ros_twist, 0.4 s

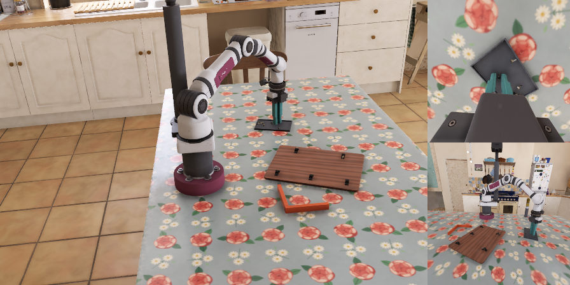R 335 405 18, 1 1 -100, -86 -51 -1, 11. Camera 45 -1306 819, 1 89 -46, 100 -4 -7

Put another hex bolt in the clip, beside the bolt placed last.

twist: {linear: {x: 0.000, y: 0.000, z: -0.007}, angular: {x: 0.00, y: 0.00, z: 0.00}}
gripper: {position: 0.000}
